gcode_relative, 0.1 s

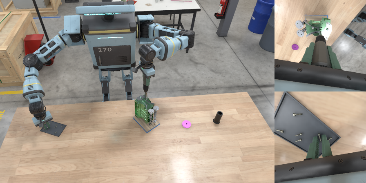R 492 -475 15, 0 0 -100, 49 -87 0, 10. L 456 203 352, 0 0 -100, -94 -34 0, 31. Base. Camera 1338 77 1191, -69 6 -72, 9 100 0

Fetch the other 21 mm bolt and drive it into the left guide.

T1 G91 G1 X0.0 Y0.0 Z0.0 A0.0 B0.0 C0.0 S0.0
T2 G91 G1 X0.0 Y0.0 Z0.0 A0.0 B0.0 C0.0 S0.0
